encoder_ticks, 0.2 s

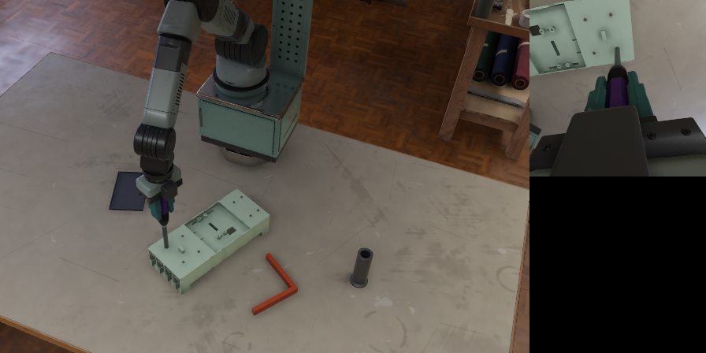R joints 4 38 8 97 -7 46 -59, 510 -15 219, 0 -1 -100, 92 -39 0, 27. Camera 1345 531 1347, -66 -23 -72, -37 93 4
2090,2484,2137,3149,1965,2568,1374,27

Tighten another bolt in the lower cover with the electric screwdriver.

2092,2489,2138,3150,1966,2563,1372,0
